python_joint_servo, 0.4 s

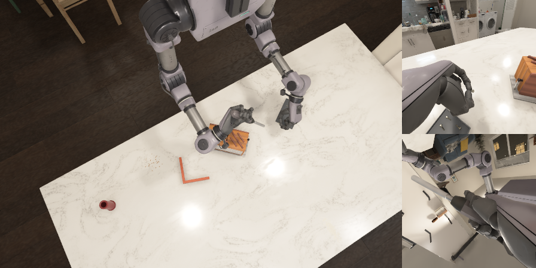R joints -5 0 88 -66 96 -22, 372 -44 419, 54 69 49, -80 60 4, 0, tips 63 97 79, 21 36 79, 5 30 64, -10 29 62, -28 42 72. L joints -11 1 96 37 -53 -15, 393 154 93, -5 -48 -88, -99 16 -3, 0, tips 16 -41 107, 21 -52 108, 5 -44 68, -12 -41 60, -27 -38 55. Torso joints 630. Base. Camera 572 -395 1358, -25 14 -96, 51 86 0
right.servo_j([-0.095, -0.005, 1.534, -1.152, 1.681, -0.388])
right.gripper.move(0.000)
right.move_thumb(0.063, 0.097, 0.079)
right.move_index(0.021, 0.036, 0.079)
right.move_middle(0.005, 0.030, 0.064)
right.move_ring(-0.010, 0.029, 0.062)
right.move_little(-0.028, 0.042, 0.072)
left.servo_j([-0.200, 0.010, 1.682, 0.654, -0.918, -0.254])
left.gripper.move(0.000)
left.move_thumb(0.016, -0.041, 0.107)
left.move_index(0.021, -0.052, 0.108)
left.move_middle(0.005, -0.044, 0.068)
left.move_ring(-0.012, -0.041, 0.060)
left.move_little(-0.027, -0.038, 0.055)
torso.move(0.630)
base.move(0.000, 0.000, 0.000)

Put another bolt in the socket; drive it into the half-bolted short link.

right.servo_j([-0.095, -0.004, 1.537, -1.153, 1.679, -0.383])
right.move_thumb(0.065, 0.095, 0.080)
right.move_index(0.021, 0.035, 0.075)
right.move_middle(0.005, 0.031, 0.060)
right.move_ring(-0.010, 0.031, 0.059)
right.move_little(-0.028, 0.042, 0.071)
left.servo_j([-0.119, 0.027, 1.646, 1.032, -0.978, -0.130])
left.move_thumb(0.016, -0.043, 0.107)
left.move_index(0.021, -0.048, 0.106)
left.move_ring(-0.011, -0.041, 0.060)
left.move_little(-0.027, -0.038, 0.054)
